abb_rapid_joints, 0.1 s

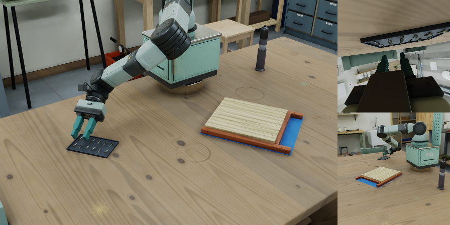R joints 35 91 -50 115 -10 -84 -127, 180 -554 47, 54 -70 -47, 79 61 0, 32. Camera 1258 -960 778, -71 50 -50, 58 82 0
MoveAbsJ [34.7,91.4,-50.4,114.5,-10.1,-84.5,-126.7], vmax, fine, tool0;
g_MoveTo 32.3;

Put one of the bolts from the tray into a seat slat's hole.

MoveAbsJ [35.0,91.8,-50.3,113.9,-10.1,-84.5,-126.7], vmax, fine, tool0;
